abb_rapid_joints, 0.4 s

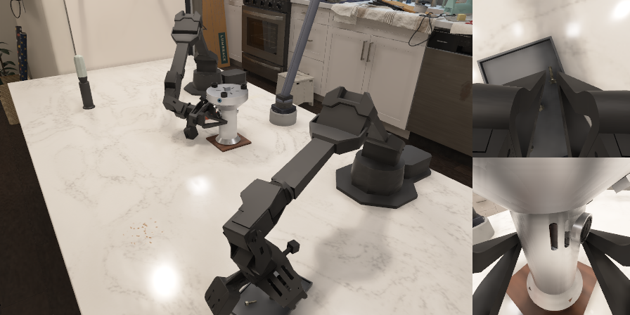R joints 46 44 86 88 80 -129, 264 33 84, -63 77 -14, 77 63 -1, 61. L joints -16 51 52 -10 105 159, 498 634 24, -50 3 -87, 7 100 -1, 12. Camera 831 974 565, -47 -73 -49, -84 54 0
T_ROB_R: MoveAbsJ [46.3,43.6,86.2,88.3,79.6,-128.7], vmax, fine, tool0;
T_ROB_R: g_MoveTo 60.5;
T_ROB_L: MoveAbsJ [-16.3,51.1,52.4,-10.1,104.8,159.3], vmax, fine, tool0;
T_ROB_L: g_MoveTo 12.0;

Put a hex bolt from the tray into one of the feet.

T_ROB_R: g_MoveTo 56.3;
T_ROB_L: MoveAbsJ [-16.2,51.2,52.6,-10.2,104.5,159.3], vmax, fine, tool0;
